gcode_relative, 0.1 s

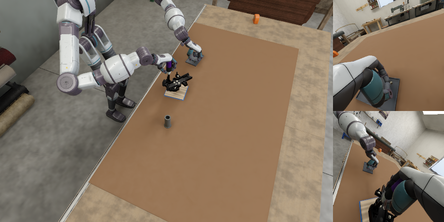R 630 -139 960, 19 15 -97, 55 80 23, 25, tips 21 37 152, 33 82 154, 9 83 153. L 699 214 775, 6 -18 -98, -89 -45 2, 0, tips 25 -50 133, 28 -67 136, 9 -55 81. Base. Camera 1094 -1167 2033, -25 54 -80, 91 42 0

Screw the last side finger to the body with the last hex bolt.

T1 G91 G1 X0.0 Y0.0 Z0.0 A0.0 B0.0 C0.0 S9.9
